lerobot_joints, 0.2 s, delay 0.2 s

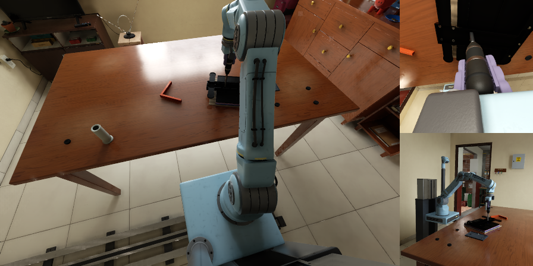R joints 11 40 -3 69 -22 84 -37, 656 -127 184, 0 0 -100, -1 -100 0, 33. Torso joints 410. Base. Camera 7 168 624, 52 -13 -84, -24 -97 0
{"j1.pos": 10.7, "j2.pos": 40.2, "j3.pos": -2.6, "j4.pos": 69.1, "j5.pos": -22.4, "j6.pos": 83.9, "j7.pos": -37.3, "grip.pos": 45, "t1.pos": 410.0, "forward.pos": 0.0, "left.pos": 0.0, "turn_left.pos": 0.0}

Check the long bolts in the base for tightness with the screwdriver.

{"j1.pos": 10.7, "j2.pos": 40.6, "j3.pos": -2.7, "j4.pos": 69.3, "j5.pos": -22.4, "j6.pos": 83.6, "j7.pos": -37.3, "grip.pos": 0, "t1.pos": 409.7, "forward.pos": 0.0, "left.pos": 0.0, "turn_left.pos": 0.0}
